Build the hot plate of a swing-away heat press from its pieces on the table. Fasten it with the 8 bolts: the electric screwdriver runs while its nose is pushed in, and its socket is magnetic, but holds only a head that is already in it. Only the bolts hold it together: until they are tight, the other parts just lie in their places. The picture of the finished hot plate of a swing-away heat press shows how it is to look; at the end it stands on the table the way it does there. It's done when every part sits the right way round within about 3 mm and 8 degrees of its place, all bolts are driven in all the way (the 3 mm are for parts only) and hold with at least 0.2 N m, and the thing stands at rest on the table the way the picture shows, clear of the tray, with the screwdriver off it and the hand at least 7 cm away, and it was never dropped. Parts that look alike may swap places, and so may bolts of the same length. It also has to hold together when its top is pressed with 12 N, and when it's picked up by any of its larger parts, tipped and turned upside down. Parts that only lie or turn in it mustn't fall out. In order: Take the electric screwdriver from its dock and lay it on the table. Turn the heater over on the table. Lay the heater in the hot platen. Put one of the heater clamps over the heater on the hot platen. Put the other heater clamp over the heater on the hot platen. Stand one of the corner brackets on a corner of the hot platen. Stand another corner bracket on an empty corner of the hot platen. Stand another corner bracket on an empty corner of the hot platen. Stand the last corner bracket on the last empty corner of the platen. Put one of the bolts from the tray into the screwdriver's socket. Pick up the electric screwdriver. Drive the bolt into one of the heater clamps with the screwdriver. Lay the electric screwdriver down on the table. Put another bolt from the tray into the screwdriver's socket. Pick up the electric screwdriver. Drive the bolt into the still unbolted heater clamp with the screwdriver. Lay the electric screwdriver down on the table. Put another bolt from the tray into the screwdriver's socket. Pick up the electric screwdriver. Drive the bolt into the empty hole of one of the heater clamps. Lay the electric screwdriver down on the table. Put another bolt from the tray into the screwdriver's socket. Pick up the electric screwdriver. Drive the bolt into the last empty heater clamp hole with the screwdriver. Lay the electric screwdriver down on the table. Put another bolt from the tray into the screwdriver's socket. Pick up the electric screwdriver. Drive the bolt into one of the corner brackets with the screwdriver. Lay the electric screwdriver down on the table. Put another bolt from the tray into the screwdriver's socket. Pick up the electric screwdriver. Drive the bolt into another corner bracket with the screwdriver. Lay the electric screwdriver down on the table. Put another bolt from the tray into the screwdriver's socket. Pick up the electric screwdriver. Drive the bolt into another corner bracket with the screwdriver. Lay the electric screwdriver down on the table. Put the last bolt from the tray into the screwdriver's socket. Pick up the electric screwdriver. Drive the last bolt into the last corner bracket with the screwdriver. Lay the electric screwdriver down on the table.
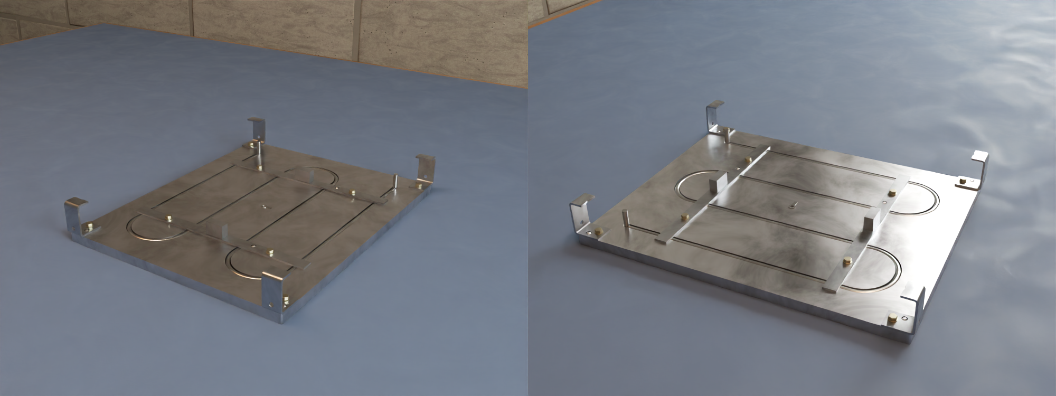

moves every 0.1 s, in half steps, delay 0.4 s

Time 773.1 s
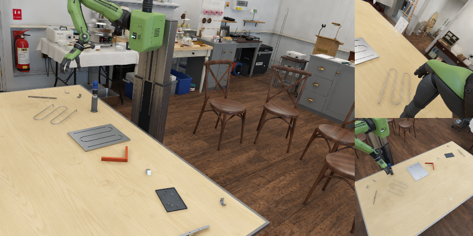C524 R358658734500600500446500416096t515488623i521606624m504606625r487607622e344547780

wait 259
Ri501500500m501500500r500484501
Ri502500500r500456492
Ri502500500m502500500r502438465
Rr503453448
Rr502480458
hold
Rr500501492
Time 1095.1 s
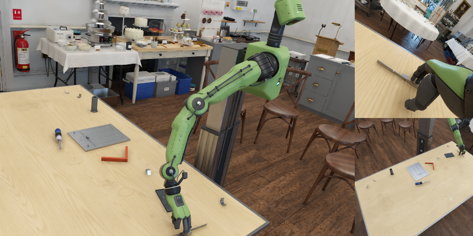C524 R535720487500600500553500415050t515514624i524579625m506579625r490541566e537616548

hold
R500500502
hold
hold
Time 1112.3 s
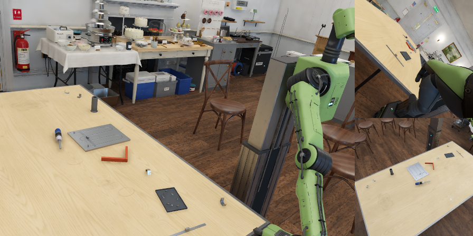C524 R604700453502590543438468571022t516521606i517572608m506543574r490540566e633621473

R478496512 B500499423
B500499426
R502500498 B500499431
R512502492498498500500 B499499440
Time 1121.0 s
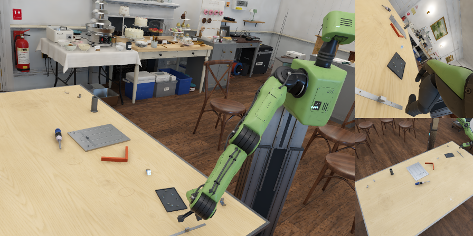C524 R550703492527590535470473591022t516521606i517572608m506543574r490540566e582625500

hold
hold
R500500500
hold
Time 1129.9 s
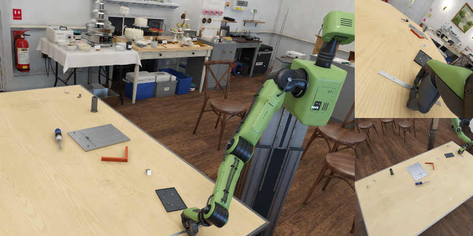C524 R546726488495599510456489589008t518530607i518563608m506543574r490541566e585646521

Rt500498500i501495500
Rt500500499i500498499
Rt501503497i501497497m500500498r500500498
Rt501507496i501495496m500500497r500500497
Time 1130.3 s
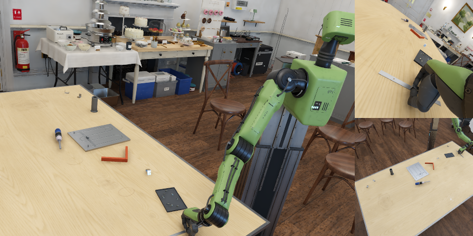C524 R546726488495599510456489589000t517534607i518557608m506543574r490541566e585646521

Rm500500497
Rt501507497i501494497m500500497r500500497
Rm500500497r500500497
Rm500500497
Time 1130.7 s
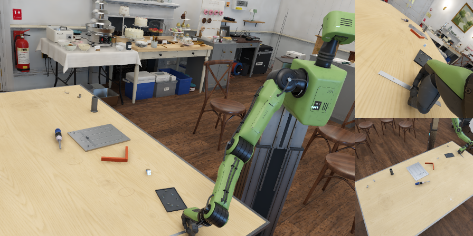C524 R546726488495599510456489589000t518534606i519554608m506543573r490541565e585646521

Rt500507497m500500497r500500497
Rm500500497
Rm500500497r500501497
Ri501493496m500500497
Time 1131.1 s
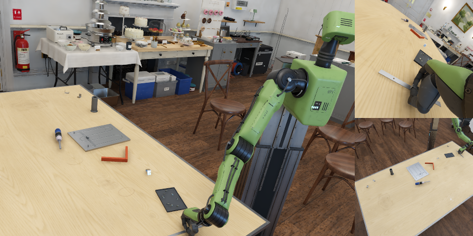C524 R546726488495599510456489589000t518535606i520554608m506543569r490541561e585646521

Rt501507497m500501498r500501498
R500498500r500501499
R500492500502500500500m500501499r500501499
R500484500m500501499r500501499
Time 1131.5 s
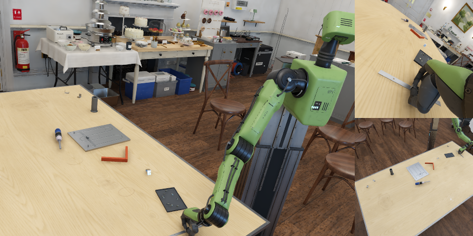C524 R546726488495599510456489589000t518535606i520554608m506543565r490541558e585646521

R500478500502500502500
R500476500502500502500
R500480502502500502500
R500488502502500500500
R500494500
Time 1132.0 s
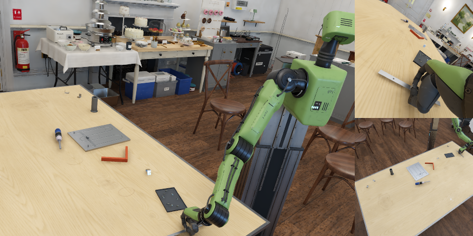C524 R546724488495599511456488589000t518536606i520554608m506545563r490543556e585647521

hold
hold
hold
hold
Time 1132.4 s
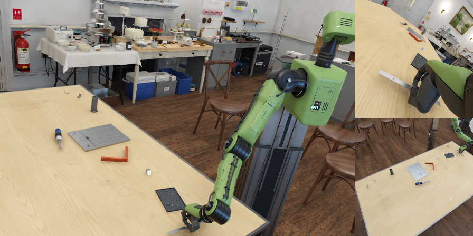C524 R546721489493599512456486589000t518536606i520554608m506545562r490543555e584647523

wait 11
Rt502507497
hold
hold
hold
hold
hold
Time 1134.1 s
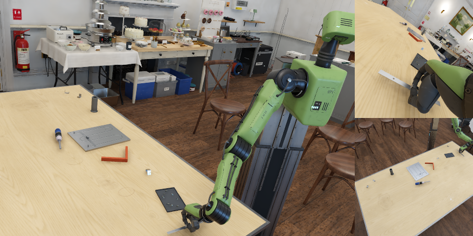C524 R546720488494599512456486589000t518536606i520554608m506545562r490543555e584647523

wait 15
R500498500
R500480502504500501500
R500462502506500503500
R492458497502490502500
R485466493496476499500
R480472499494466499500
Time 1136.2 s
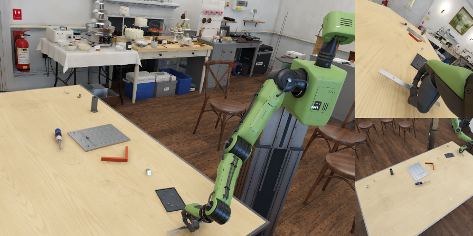C524 R546720488494599513456486589000t518536606i520554608m506545562r490543555e584647523

R479476506496464499500
R477482514500464500500
R477484518500464502500
R479488525502464502500
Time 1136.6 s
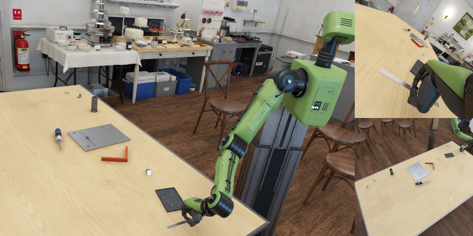C524 R543712488491599512447485583000t519536606i520554608m506545562r490543555e581648528

R483492530501462504500
R484496534501464504500
R486498536501464504500
R485498538501464504500
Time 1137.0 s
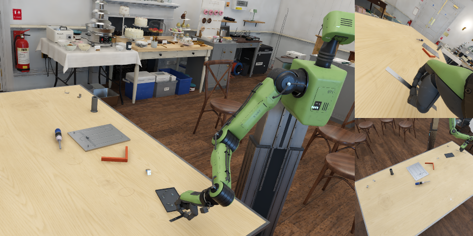C524 R539708491488599508427485567000t519536606i520554608m506545562r490543555e575649540

R487502540501464504500
R486504544501464504500t501506497
R486506546504464503500
R487508551504464501500
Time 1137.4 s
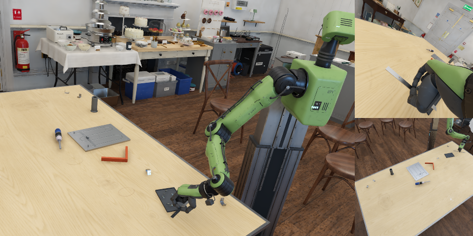C524 R535707498483598506412482545000t519536606i520554608m506545562r490543555e568647554

R491510553502464498500
R495514554503468496500
R498516548503476494500
R501512531503486494500
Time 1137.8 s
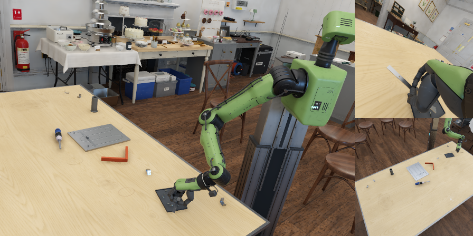C524 R532708507479598503404479520000t520535606i520554608m506545562r490543555e561640568

hold
hold
hold
hold
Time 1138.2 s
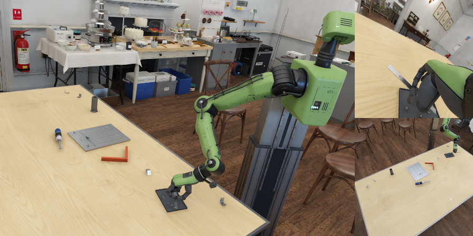C524 R531711518481598501402481499000t520535606i520554608m506545562r490543555e554629579

hold
R500500500500500500500 B497500504
R504498490500498500500 B488500513
R512496476500496498500 B476499526
R521492463501492496500 B464499540
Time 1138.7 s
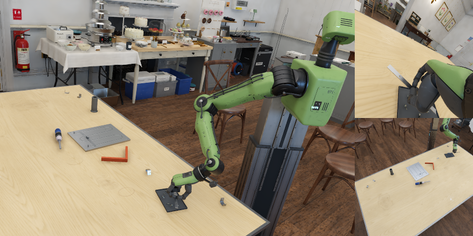C524 R531711519482598501402482498000t520535606i520554608m506545562r490543555e553628580

R528490458499490496500 B453498551
R529492458501488494500 B444497560
R530494465501490494500 B438496568
R527494472501492496500 B434496572
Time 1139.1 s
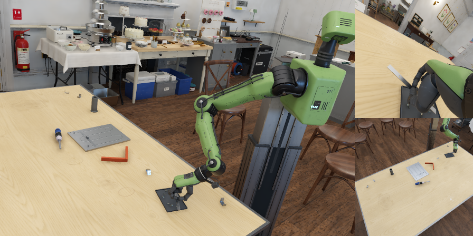C524 R534711516483598500402483493000t520535606i520554608m506545562r490543555e553629580

R522496479501494496500t500506497 B432495574
R512498488500496498500 B432495573
B435496570
R493500503 B441496563
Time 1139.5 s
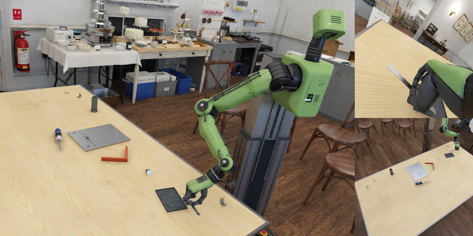C524 R550710509486599497406486470000t520535606i520553608m506545562r490543555e554633580

R485502507498504500500 B448497557
R478504510498506502500 B457498546
R467508517499508504500 B468499533
R458508519497510504500 B480499521
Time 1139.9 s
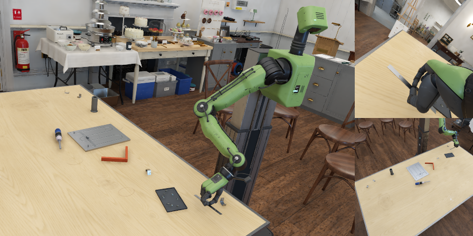C524 R566709512488599495416487448000t520535606i520553608m506545562r490543555e553635584

R454508522497510504500 B491499509
R457506523497510504500 B496499502
R466506521497508504500 B492499500
R477502514500506502500 B485499500
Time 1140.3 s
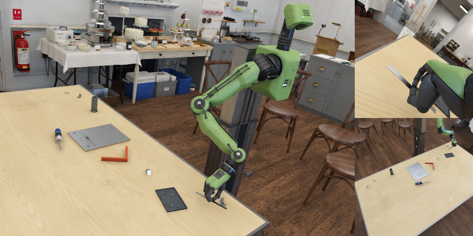C524 R568710520488599492422486439000t520535606i520553608m506545562r490543555e548633588

R486500512 B478499499
R490498509500502500500 B472499498
R495500505 B465500497
R495500503 B460500496
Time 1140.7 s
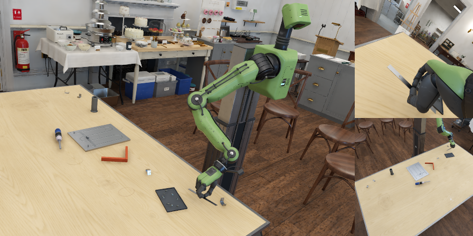C524 R559711526485598491419483444000t520535606i520553608m506545562r490543555e543628591

B454500497
B449500498
B445500498
R502498500 B441500498
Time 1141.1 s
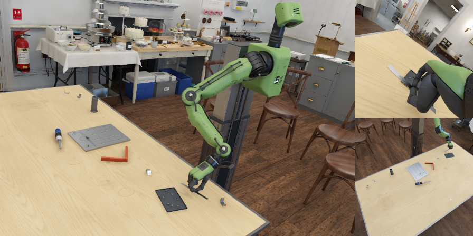C524 R551711536484598491418482445000t520535606i520553608m506545562r490543555e536628599

B436500498
B433500498
B430500498
B428500498
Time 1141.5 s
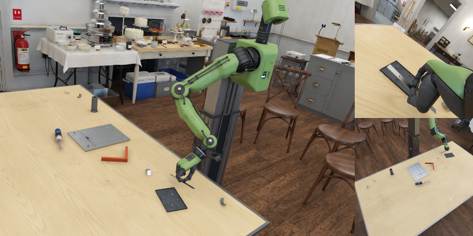C524 R537712552484598491418482445000t520535606i520553608m506545562r490543555e522627615

B425501498
Rt499506497 B424501498
B423501499
R502498500 B424500501
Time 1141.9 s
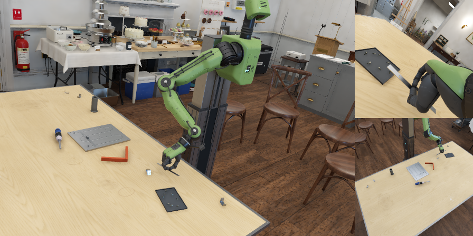C524 R519711573484598491418482445000t520535606i520553608m506545562r490543555e505628636

B424500501
B424500500
B426501499
B427500500
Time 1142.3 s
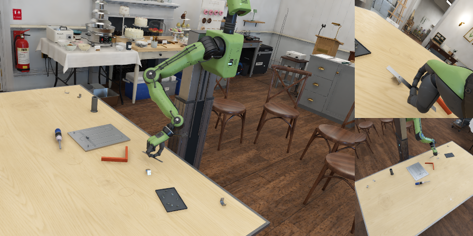C524 R498711598484598491418482446000t519536606i520553608m506545562r490543555e484628661

B430500501
R504500499 B432500501
R502500498500500500500 B436500499
B440500500
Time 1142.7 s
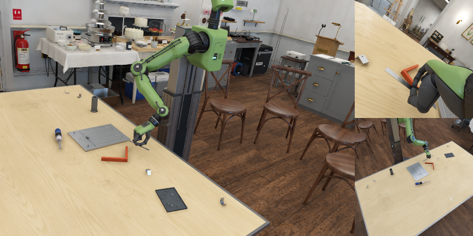C524 R479711622484598491418482446000t519536606i520553608m506545562r490543555e464628686

B445500500
B450500500
B454500500
Rt501506497 B460500500
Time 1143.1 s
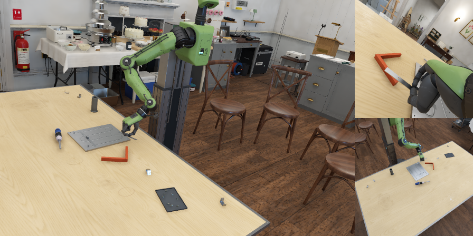C524 R461711644485598491418482446000t519536606i520553608m506545562r490543555e446628707

B466500500
B472500500
B478500500
B484500500
